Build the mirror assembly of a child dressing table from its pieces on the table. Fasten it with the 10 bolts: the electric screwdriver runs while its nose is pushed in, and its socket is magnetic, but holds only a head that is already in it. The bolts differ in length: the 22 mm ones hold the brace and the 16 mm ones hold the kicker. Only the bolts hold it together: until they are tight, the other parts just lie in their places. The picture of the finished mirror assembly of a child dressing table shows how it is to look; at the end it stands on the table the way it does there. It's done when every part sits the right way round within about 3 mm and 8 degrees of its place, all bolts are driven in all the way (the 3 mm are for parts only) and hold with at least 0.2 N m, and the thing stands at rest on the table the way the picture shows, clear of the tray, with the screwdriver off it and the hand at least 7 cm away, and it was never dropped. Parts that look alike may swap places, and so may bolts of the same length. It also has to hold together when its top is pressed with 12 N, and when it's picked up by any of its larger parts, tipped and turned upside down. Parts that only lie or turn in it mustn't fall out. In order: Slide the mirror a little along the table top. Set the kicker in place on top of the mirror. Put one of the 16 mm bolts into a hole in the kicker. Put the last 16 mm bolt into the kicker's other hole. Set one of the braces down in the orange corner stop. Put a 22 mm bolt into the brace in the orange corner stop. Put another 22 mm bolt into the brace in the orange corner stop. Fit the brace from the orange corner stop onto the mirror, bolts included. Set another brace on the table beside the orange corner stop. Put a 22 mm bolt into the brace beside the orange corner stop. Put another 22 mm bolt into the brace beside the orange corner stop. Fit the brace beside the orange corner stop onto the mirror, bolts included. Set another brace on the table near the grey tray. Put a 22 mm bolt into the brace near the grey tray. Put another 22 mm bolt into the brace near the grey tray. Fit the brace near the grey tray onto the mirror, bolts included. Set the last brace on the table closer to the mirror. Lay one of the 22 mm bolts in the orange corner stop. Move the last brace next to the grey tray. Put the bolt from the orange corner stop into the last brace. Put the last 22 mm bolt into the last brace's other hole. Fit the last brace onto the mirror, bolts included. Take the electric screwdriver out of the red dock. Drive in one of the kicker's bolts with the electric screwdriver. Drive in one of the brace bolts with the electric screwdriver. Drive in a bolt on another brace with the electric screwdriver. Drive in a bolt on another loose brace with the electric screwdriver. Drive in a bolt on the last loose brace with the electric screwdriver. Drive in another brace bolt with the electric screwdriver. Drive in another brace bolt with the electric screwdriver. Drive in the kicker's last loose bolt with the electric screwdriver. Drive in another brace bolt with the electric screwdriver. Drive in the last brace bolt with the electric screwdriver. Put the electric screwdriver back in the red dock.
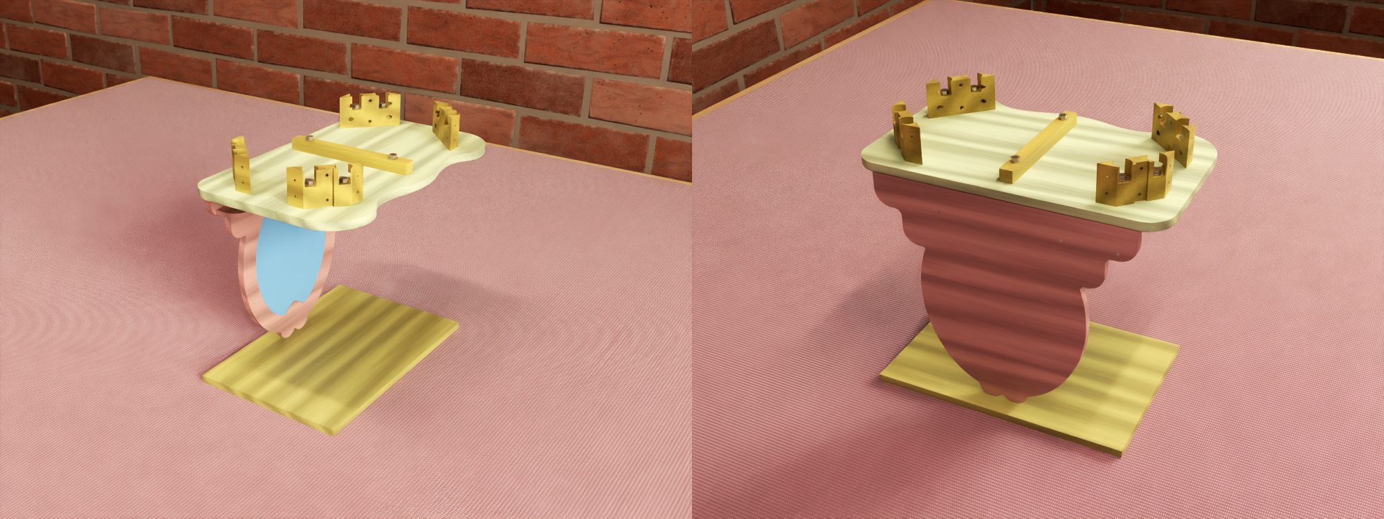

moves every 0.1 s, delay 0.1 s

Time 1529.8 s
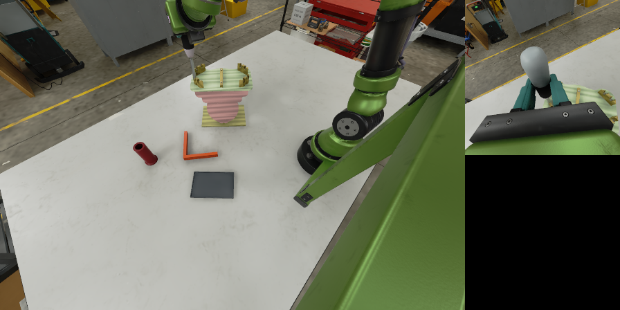C559 R466551381462551577590502543032e564508344

R503507502
hold
hold
R502507502
hold
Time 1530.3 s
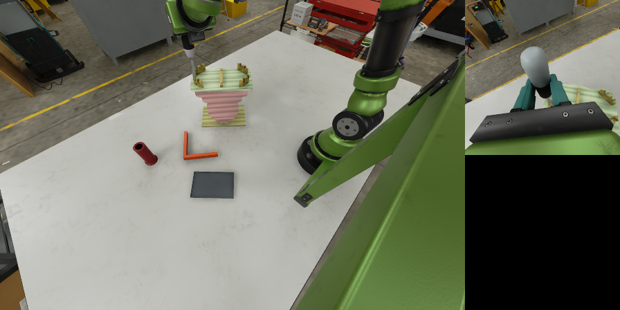C559 R466551381462551577590502543032e564508344

R502507501
R503507501
hold
hold
R502508502
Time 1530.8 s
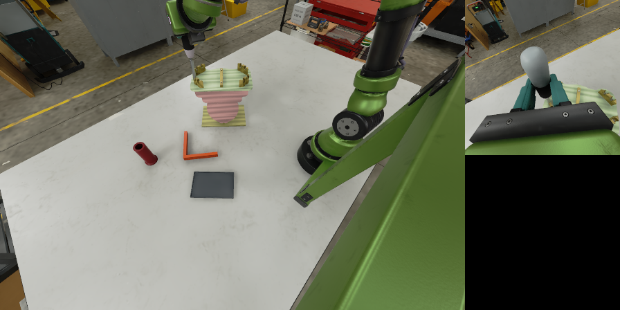C559 R466551381462551577590502543032e564508344

hold
hold
hold
hold
hold
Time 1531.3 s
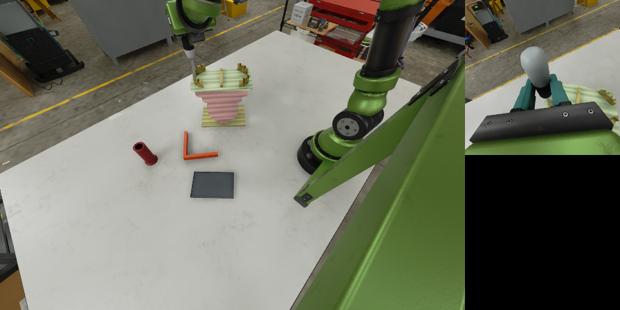C559 R466551381462551577590502543032e564508344

hold
hold
hold
hold
hold
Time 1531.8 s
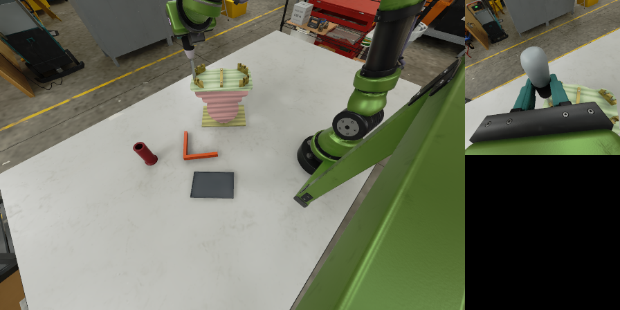C559 R466551381462551577590502543032e564508344

hold
hold
hold
hold
hold
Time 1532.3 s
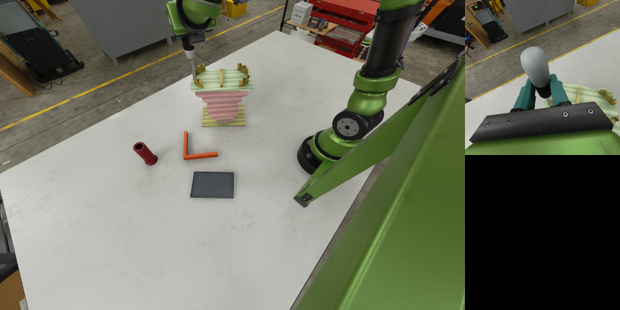C559 R466551381462551577590502543032e564508344

hold
hold
hold
hold
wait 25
R503505503498501499500
